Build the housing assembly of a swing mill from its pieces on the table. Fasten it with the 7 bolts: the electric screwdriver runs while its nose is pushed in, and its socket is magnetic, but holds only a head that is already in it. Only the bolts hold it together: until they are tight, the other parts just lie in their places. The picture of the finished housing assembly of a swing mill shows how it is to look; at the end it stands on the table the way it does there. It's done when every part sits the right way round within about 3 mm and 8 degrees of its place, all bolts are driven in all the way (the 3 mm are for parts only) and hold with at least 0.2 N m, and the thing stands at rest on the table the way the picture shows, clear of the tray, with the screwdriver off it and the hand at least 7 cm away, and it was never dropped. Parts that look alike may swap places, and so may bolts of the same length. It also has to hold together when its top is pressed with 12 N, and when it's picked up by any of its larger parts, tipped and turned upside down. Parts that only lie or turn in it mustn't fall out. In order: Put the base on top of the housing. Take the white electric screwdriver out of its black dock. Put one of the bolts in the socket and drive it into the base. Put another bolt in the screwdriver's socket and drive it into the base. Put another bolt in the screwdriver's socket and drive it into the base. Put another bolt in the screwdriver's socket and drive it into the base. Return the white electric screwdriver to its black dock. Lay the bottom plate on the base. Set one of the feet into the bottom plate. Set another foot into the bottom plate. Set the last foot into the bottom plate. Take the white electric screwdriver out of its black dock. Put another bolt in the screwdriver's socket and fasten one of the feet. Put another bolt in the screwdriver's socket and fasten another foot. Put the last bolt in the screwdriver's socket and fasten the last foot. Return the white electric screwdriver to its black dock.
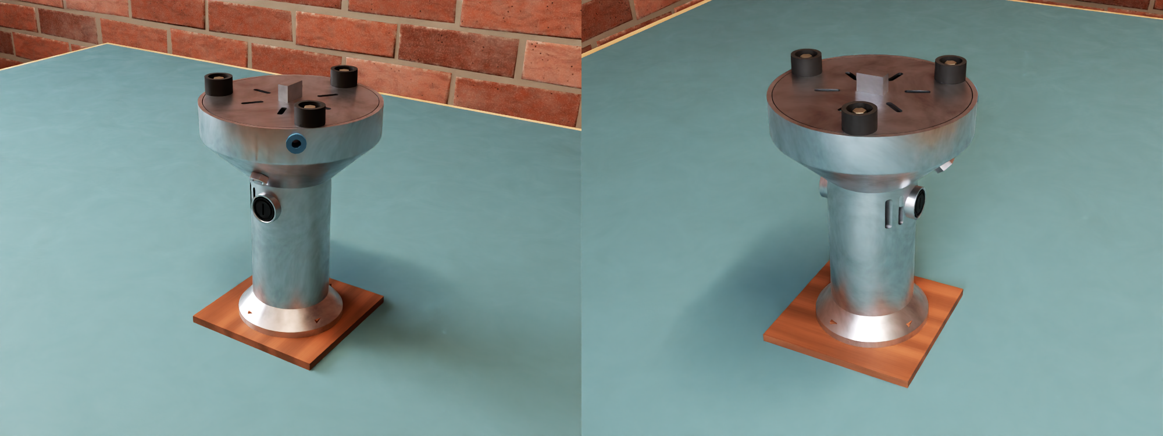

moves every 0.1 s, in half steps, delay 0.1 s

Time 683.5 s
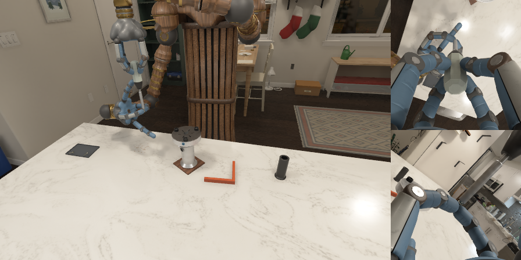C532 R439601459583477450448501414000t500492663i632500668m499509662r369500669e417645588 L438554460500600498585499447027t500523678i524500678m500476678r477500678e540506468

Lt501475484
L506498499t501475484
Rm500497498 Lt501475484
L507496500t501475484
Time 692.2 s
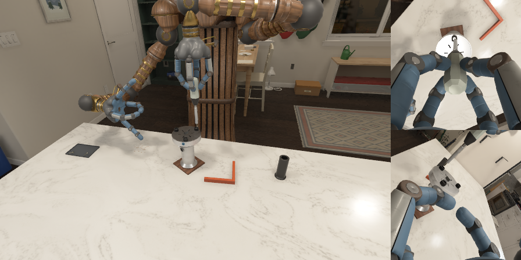C532 R433604461596509472472499404009t500486663i646500657m500514663r357500661e385626579 L496571450501600498598498480027t500522678i524500678m500476678r477500678e598513462

Rr497500497 Lt502475485
Rr495500496 Lt502475485
R502498501 Lt502475484
Lt502475484m500534477
Lt502475485
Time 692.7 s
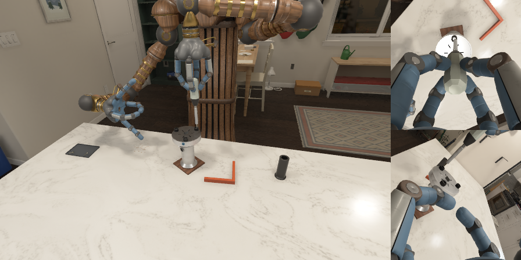C532 R433604461596509472472499404009t500486663i646500657m500514663r357500660e385626579 L496571450501600498598498480027t500522678i524500678m500476678r477500678e598514462

Lt502475485
Lt502475485
Lt502475485r529501482
Lt502475485
Lt502475485
Lt502475485
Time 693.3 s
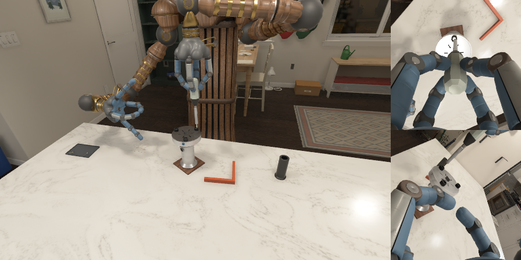C532 R433604461596509472472499404009t500486663i646500657m500514663r356500659e385626579 L496571450501600498598498480027t500522678i524500678m500476678r477500678e598514462

Lt502475485
Lt502475485
Lt502475485
Lt502475485
Lt502475485
Lt502475485
Lt502475485
Lt502475485
Lt502475485
Lt502475485
Lt502475485
Lt502475485
Lt502475485
Lt502475484
Lt502475484
Lt502475485
Lt502475485
Lt502475485
Lt502475484
Lt502475484
Lt502475485
Lt502475485
Lt502475485
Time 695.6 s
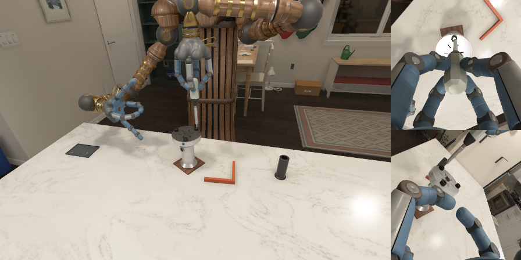C532 R433604461596509472472499404009t500486663i646500657m500514663r356500659e385626579 L496571450501600498598498480027t500522678i524500678m500476678r477500678e598514462

Lt502475484
Lt502475484
Lt502475484
Lt502475485
Lt502475485
Lt502475484
Lt502475484
Lt502475484
Lt502475485
Lt502475485
Lt502475484
Lt502475484
Lt502475484
Lt502475485
Lt502475485
Lt502475484
Lt502475484
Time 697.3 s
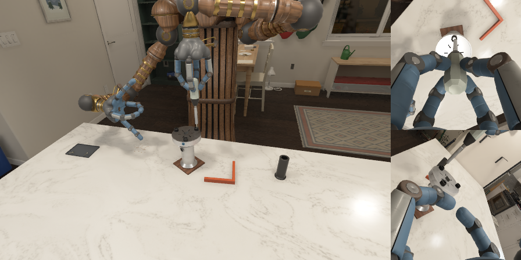C532 R433604461596509472472499404009t500486663i646500657m500514663r356500659e385626579 L496571450501600498598498480027t500522678i524500678m500476678r477500678e598514462

Lt502475484
Lt502475485
Lt502475485
Lt502475484
Lt502475484
Lt502475484i471500482
Lt502475485
Lt502475485
Lt502475484
Lt502475484
Lt502475484
Lt502475485
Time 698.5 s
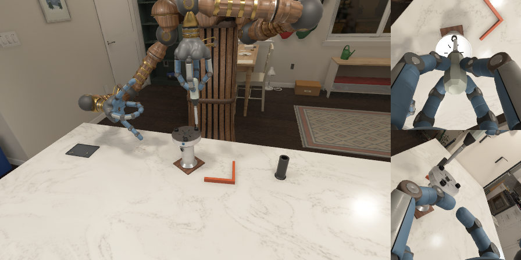C532 R433604461596509472472499404009t500486663i646500657m500514663r356500659e385626579 L496571450501600498598498480027t500522678i524500678m500476678r477500678e598514462

Lt502476485
Lt502475485
Lt502475484
Lt502475484
L503498502t502475485
L502500504t502476485
L501502503t502476485
L501502503t502475485
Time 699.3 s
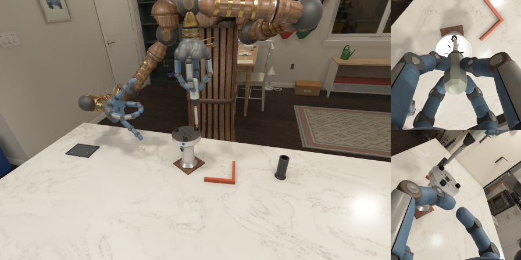C532 R433604461596509472472499404009t500486663i646500657m500514663r356500659e385626579 L496572450501600498598498480027t500522678i524500678m500476678r477500678e598514462

L501502503t502475485
L501500506t502475485
L502500504t502475485
Lt502475485
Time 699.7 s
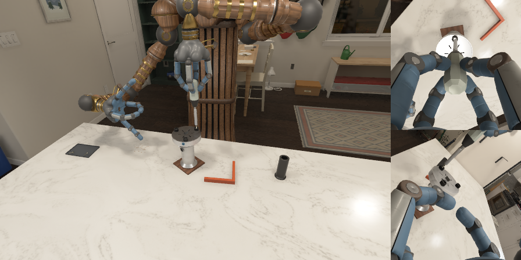C532 R433604461596509472472499404009t500486663i646500657m500514663r356500659e385626579 L496573450501600498598498480027t500522678i524500678m500476678r477500678e598515462

L503498502t502475484
Lt502475485
Lt502475485
Lt502475485
Lt502475485
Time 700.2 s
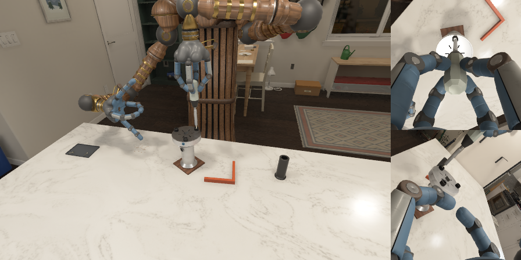C532 R433604461596509472472499404009t500486663i646500657m500514663r356500659e385626579 L496573450501600498598498480027t500522678i524500678m500476678r477500678e598515462

Lt502475485
Lt502475485
Lt502475485
Lt502475485
Lt502475485
Lt502475485
Lt502475485
Lt502475485
Lt502475485
Lt502475485
Lt502475485
Lt502475485
Lt502475485
Lt502475485
Lt502475485
Lt502475485
Lt502475485
Lt502475485
Lt502475485
Lt502475485
Lt502475485i471501483r528500482
Lt502475484
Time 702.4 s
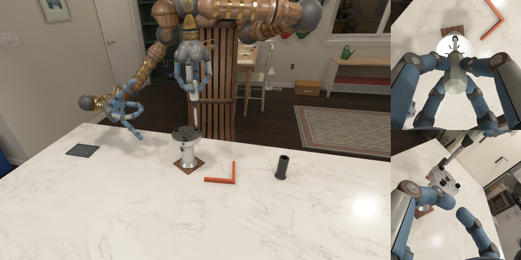C532 R433604461596509472472499404009t500486663i646500657m500514663r356500659e385626579 L496573450501600498598498480027t500522678i524500678m500476678r477500678e598515462

Lt502475484
Lt502475485i471501482
Lt502475485m499534477
Lt502475485
Lt502475485
Lt502475485
Lt502475484
Lt502475484
Lt502475485
Lt502475485i471500482
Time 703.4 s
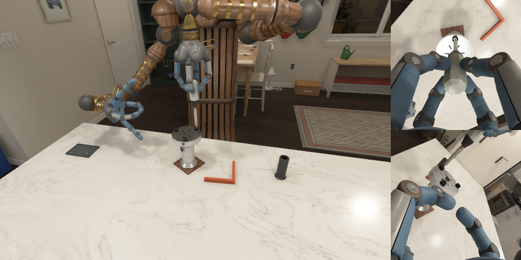C532 R433604461596509472472499404009t500486663i646500657m500514663r356500659e385626579 L496573450501600498598498480027t500522678i524500678m500476678r477500678e598515462

Lt502475485
Lt502475485
Lt502475485
Lt502475485
Lt502476485
Lt502476485
Lt502475485
Lt502475485
Lt502475485
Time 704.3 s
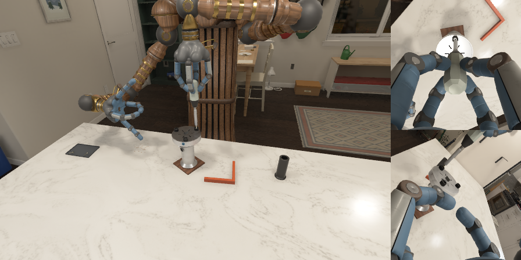C532 R433604461596509472472499404009t500486663i646500657m500514663r356500659e385626579 L496573450501600498598498480027t500522678i524500678m500476678r477500678e598515462

Lt502475485
Lt502475485
Lt502476485
Lt502476485
Lt502475485
Lt502475485
Lt502475485
Lt502476485i471501482
Lt502476485
Lt502475485
Lt502475485
Lt502475485
Lt502475485r528501483
Lt502475485
Lt502475485
Lt502475485
Lt502475485
Lt502475485
Lt502475485
Lt502475485r528500483
Lt502475485
Lt502475485
Lt502475485
Lt502475485
Lt502475485
L503496502t502475485
Lt502475485
Lt502475485
Lt502475485
Lt502475485
Lt502475485
Lt502475485
Lt502475485
Lt502475485
Lt502475485
Lt502475485
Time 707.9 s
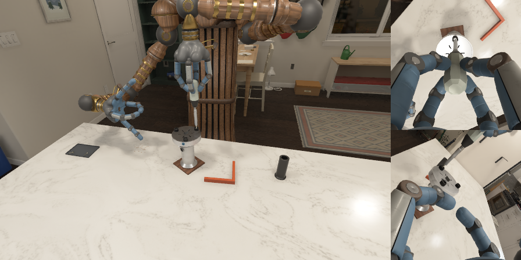C532 R433604461596509472472499404009t500486663i646500657m500514663r356500659e385626579 L496573450501600498598498480027t500522678i524500678m500476678r477500678e598515462

Lt502475485
Lt502475485
Lt502475485
Lt502475485
Lt502475485
Lt502475485
Lt502475485
Lt502475485
Lt502475485
Lt502475485
Lt502475485
Lt502475485
Lt502475485
Lt502475485
Lt502475485
Lt502475485
Lt502475484
Lt502475484i470501481
Lt502475484
Lt502475484
Lt502475485
Lt502475485
Lt502475485
Lt502475484
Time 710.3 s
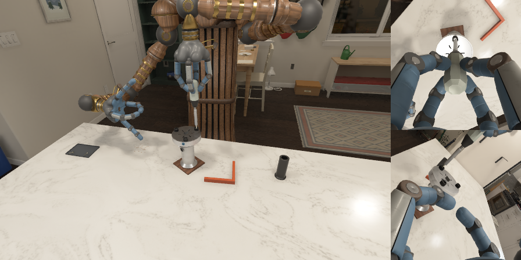C532 R433604461596509472472499404009t500486663i646500657m500514663r356500659e385626579 L496573450501600498598498480027t500522678i524500678m500476678r477500678e598515462

Lt502475484
Lt502475485
Lt502475485
Lt502475484
Lt502475484
Lt502475484
Lt502475484
Lt502476484
Lt502476484
Lt502476485
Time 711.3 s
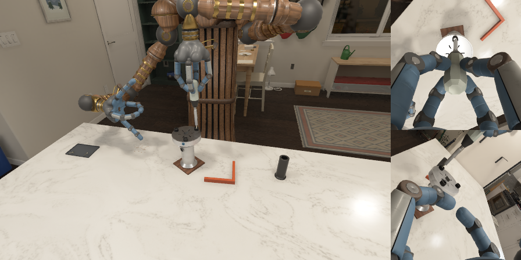C532 R433604461596509472472499404009t500486663i646500657m500514663r356500659e385626579 L496573450501600498598498480027t500522678i524500678m500476678r477500678e598515462

Lt502476485
Lt502476485
Lt502476485
Lt502476485
Lt502476485m500535476
Lt502476485
Lt502476485
Lt502476485
Lt502476485
Lt502476485
Lt502476485
Lt502476485
Lt502476485
Lt502476485
Lt502476485
Lt502476485
Lt502476485
Lt502476485i470500481
Lt502476485
Lt502476485
Lt502476485
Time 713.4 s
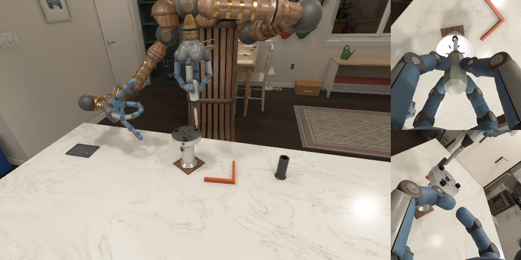C532 R433604461596509472472499404009t500486663i646500657m500514663r356500659e385626579 L496573450501600498598498480027t500522678i524500678m500476678r477500678e598515462

Lt502476485
Lt502476485
L501496503t502476485
L499496502t502476485
Lt502476485
Lt502476485
Lt502476485
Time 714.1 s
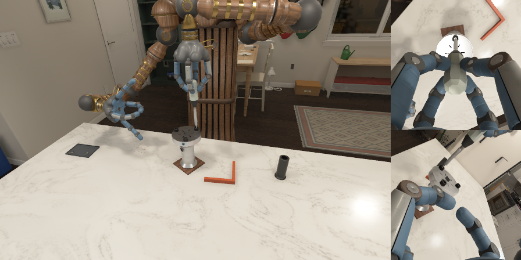C532 R433604461596509472472499404009t500486663i646500657m500514663r356500659e385626579 L495573450501600498598498480027t500522678i524500678m500476678r477500678e597515462

Lt502476485
Lt502476485
Lt502476485
Lt502476485
Lt502476485
Lt502476485
Lt502476486
Lt502476486
Lt502476485
Lt502476485
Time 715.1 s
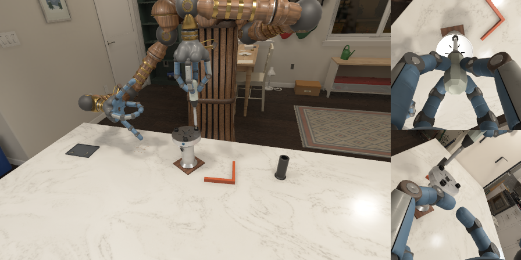C532 R433604461596509472472499404009t500486663i646500657m500514663r356500659e385626579 L495573450501600498598498480027t500523678i524500678m500476678r477500678e597515462

Lt502476485
Lt502476485
Lt502476485
Lt502476485
Lt502476485
Lt502476485
Lt502476485
Lt502476485
Lt502476485
Lt502476485
Lt502476485
Lt502476485
Lt502476485
Lt502476485
Lt502476485
Lt502476485
Lt502476485
Lt502476485
Lt502476485
Lt502476485
Lt502476485
Lt502476485i470501481
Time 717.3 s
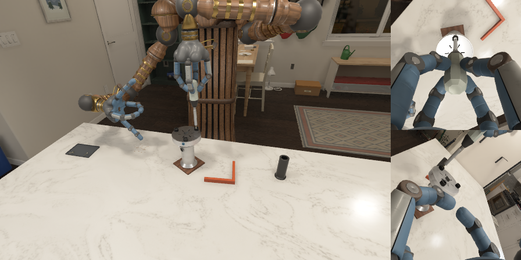C532 R433604461596509472472499404009t500486663i646500657m500514663r356500659e385626579 L495573450501600498598498480027t500523678i524500678m500476678r477500678e597515462

Lt502476485
Lt502476485
Lt502476485
Lt502476485
Lt502476485i470500481
Lt502476485
Lt502476485
Lt502476485
Lt502476485
Lt502476485
Lt502476485
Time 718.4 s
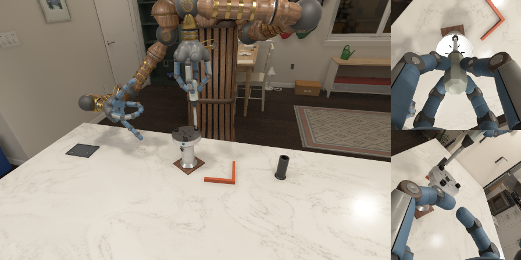C532 R433604461596509472472499404009t500486663i646500657m500514663r356500659e385626579 L495573450501600498598498480027t500523678i524500678m500476678r477500678e597515462

Lt502476485
Lt502476485
Lt502476485
Lt502476485
Lt502476485
Lt502476485
Lt502476485
Lt502476485
Lt502476485
Lt502476485
Lt502476485
Lt502476485
Lt502476485
Lt502476485
Lt502476485
Lt502476485r528501483
Lt502476485
